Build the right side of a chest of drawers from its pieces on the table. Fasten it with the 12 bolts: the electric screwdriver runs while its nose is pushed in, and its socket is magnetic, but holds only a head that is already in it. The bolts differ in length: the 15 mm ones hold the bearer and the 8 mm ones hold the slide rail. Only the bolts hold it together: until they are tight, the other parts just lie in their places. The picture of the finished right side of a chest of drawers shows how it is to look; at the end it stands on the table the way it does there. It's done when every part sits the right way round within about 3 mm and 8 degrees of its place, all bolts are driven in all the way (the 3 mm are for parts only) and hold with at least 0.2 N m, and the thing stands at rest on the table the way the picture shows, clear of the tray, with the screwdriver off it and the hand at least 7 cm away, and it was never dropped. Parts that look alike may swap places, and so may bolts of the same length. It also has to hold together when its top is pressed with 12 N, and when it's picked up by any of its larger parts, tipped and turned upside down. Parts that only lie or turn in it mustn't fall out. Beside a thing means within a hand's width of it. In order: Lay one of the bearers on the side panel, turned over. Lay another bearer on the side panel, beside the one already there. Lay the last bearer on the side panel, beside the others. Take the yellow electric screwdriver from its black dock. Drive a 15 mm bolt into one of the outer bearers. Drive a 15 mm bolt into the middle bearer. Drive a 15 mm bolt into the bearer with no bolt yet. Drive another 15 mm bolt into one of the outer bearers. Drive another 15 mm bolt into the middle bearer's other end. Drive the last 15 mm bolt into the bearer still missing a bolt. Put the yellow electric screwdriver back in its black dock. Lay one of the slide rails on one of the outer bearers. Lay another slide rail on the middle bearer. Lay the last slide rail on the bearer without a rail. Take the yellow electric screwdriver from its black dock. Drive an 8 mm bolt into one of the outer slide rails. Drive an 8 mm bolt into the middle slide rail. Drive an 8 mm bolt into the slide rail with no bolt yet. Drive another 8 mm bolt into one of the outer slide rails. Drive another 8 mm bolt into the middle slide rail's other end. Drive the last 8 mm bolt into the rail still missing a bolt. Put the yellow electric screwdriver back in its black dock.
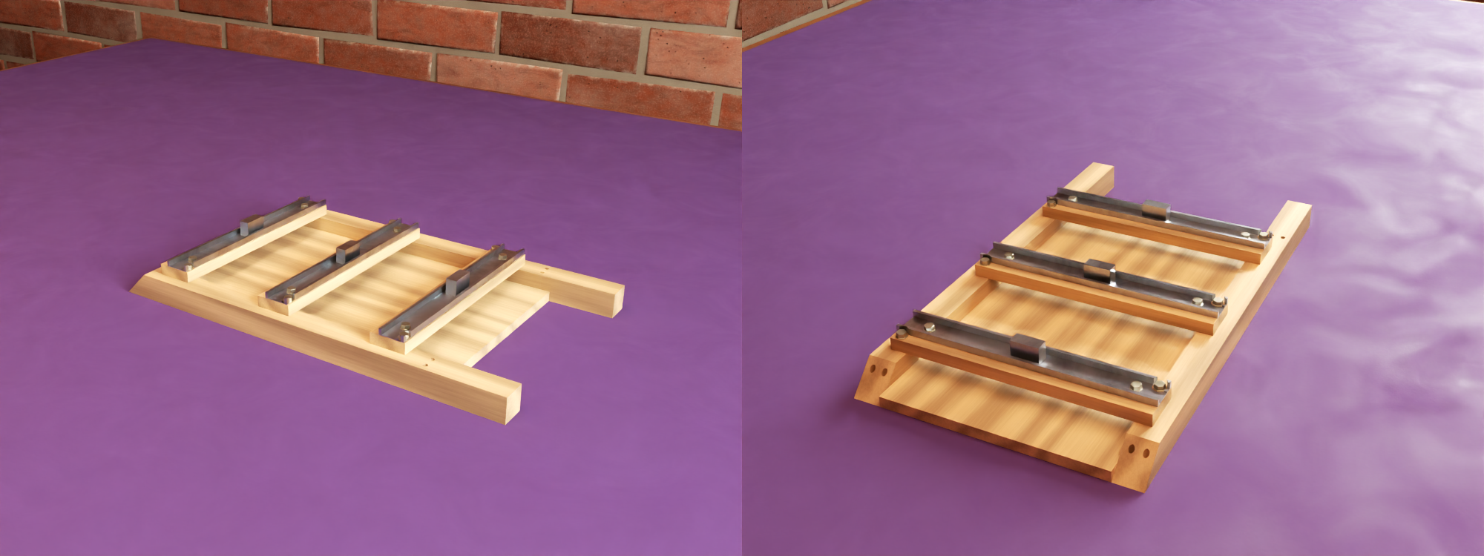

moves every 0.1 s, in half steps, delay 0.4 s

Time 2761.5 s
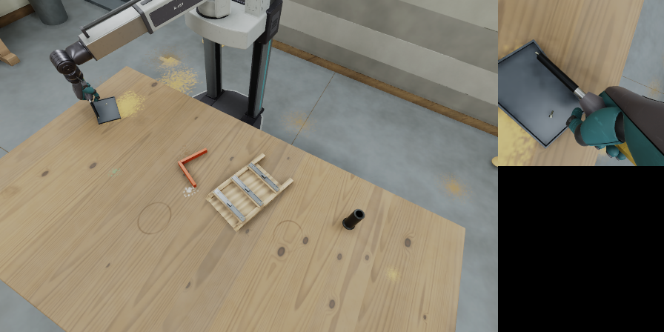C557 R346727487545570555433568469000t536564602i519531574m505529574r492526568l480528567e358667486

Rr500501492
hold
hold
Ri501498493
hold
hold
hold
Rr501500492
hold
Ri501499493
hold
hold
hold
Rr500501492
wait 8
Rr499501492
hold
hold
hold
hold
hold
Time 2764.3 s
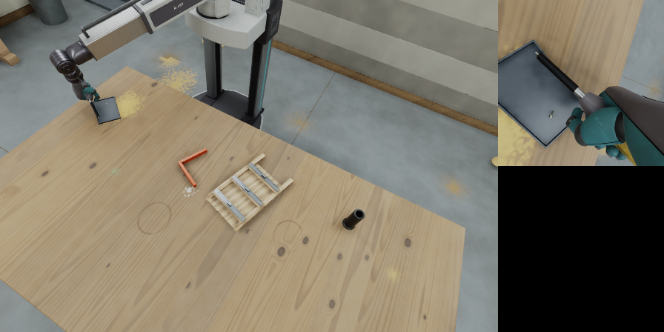C557 R346727487545570555433568469000t536564602i519532574m505529574r491526568l480528567e358667486

Ri501500493r500501492
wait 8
Rr501501492
hold
Rl503501485
hold
Ri500499492
R515494487498494504500r500501492
R538488468497484510500
R561482452495474516500
R575480445495470518500l502501485
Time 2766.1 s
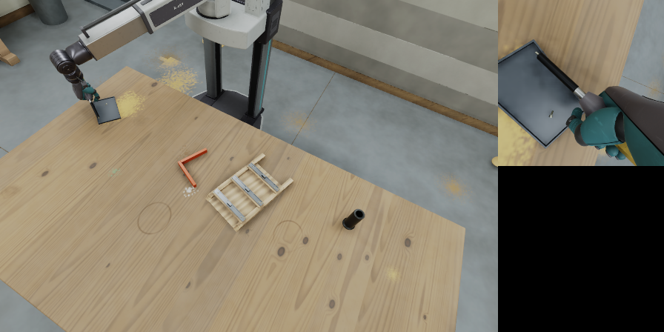C557 R346727487545570555433568469000t536564602i519532573m505529574r492526568l480528567e358667486

R585478441495468520500i501499493
R590472436493464522500r499501492
R594468434493464522500
R594470432493464520500
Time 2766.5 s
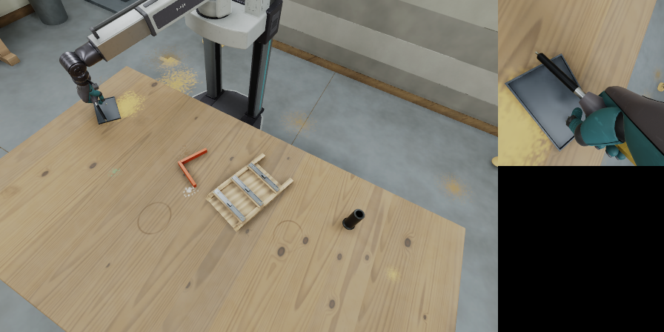C557 R356724479529575559433560456000t536564602i519532573m505529574r492526568l480528567e375663481

R592476430493464520500
R590478430493464520500
R590478430493464522500
R588476431493464522500
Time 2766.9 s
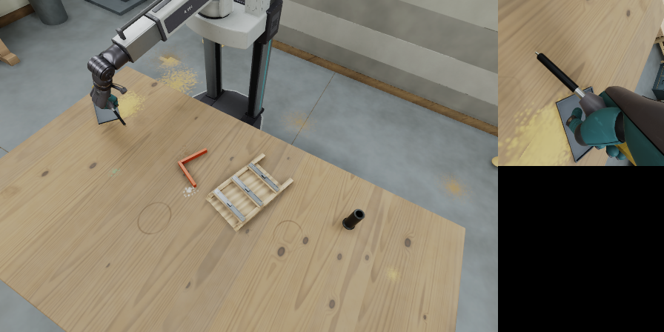C557 R375718465500580560438547437000t536564602i519532573m505529574r491526568l480528567e403659474

R590476432493464520500
R590478436493464520500i501498493
R592480438493462520500r500501492
R596478436493462520500
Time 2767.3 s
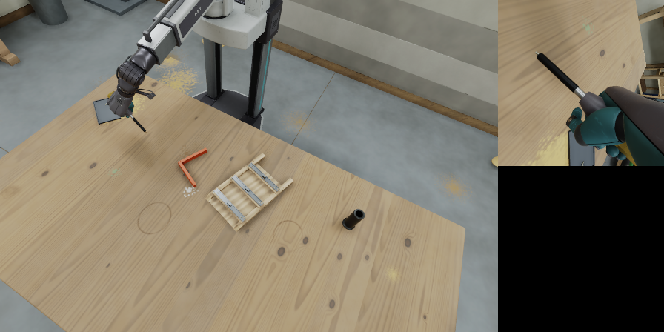C557 R393713450471580553451535420000t536564602i519532573m505529574r491526568l480528567e428657469

R592476438493464520500
R589476441493464520500
R589478441493464520500
R588480439493464520500
